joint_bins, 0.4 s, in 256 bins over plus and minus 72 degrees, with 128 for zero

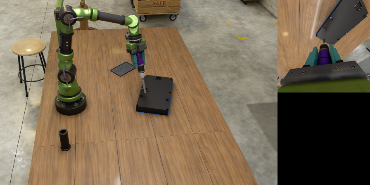R joints 6 2 14 105 -39 80 50, 369 -6 1012, 14 -23 -96, 86 51 0, 39. Camera 143 -1389 1902, 13 78 -61, 99 -14 3

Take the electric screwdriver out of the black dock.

141 121 115 129 130 140 132 80
